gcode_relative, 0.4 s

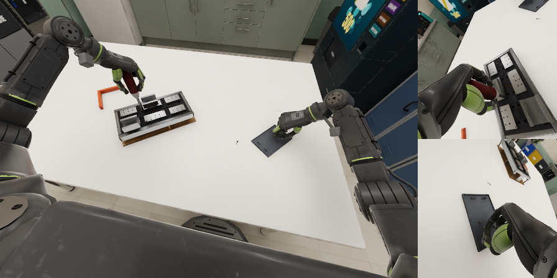R 525 -203 13, 1 0 -100, -5 100 0, 0, tips 18 41 106, 19 53 107, 7 45 63, -10 43 56, -22 42 51. L 512 388 175, -2 5 -100, -70 71 5, 32, tips 15 -18 124, 24 -64 126, 6 -65 126, -10 -40 66, -21 -39 59. Base. Head 12 56. Camera 92 15 555, 55 12 -83, 21 -98 0

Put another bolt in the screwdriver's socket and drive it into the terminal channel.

T2 G91 G1 X0.0 Y0.0 Z0.0 A0.0 B0.0 C0.0 S12.0
T2 M100 (thumb) 1.2 -9.7 -2.5
T2 M100 (index) -0.3 6.1 -2.0
T2 M100 (middle) -1.0 6.4 -3.0
T2 M100 (ring) 0.0 0.0 -4.0
T2 M100 (little) 0.6 -1.0 -4.5
